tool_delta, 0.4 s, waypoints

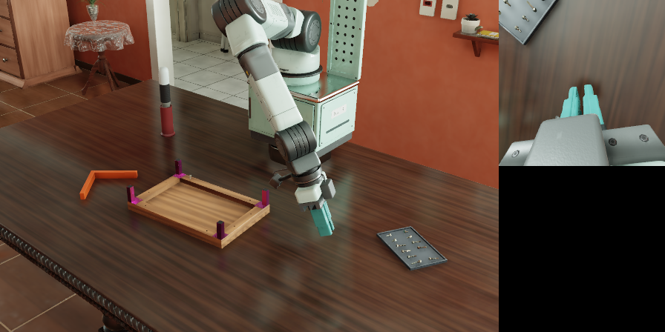R 172 758 1165, 33 94 -12, -34 0 -94, 10. Camera 815, 0 46 89, 100 0 0

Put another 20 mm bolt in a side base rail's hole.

R603466535521528462500
